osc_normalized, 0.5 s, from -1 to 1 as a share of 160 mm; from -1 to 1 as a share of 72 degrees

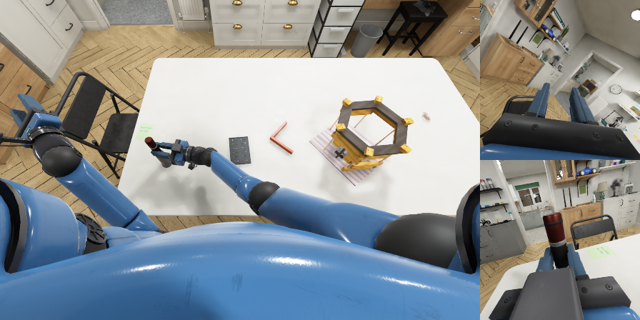R 475 339 136, 16 99 0, 99 -16 0, 30. L 451 588 418, 70 71 8, 58 -64 50, 40. Base. Head 0 64. Camera 92 0 826, 44 0 -90, 0 -100 0

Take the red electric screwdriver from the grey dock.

[-0.004, -0.005, 0.056, 0.000, 0.000, 0.000, 1.00, 0.012, -0.068, -0.068, -0.036, 0.000, -0.023, 0.80, 0.000, 0.000, 0.000, 0.000, 0.000]
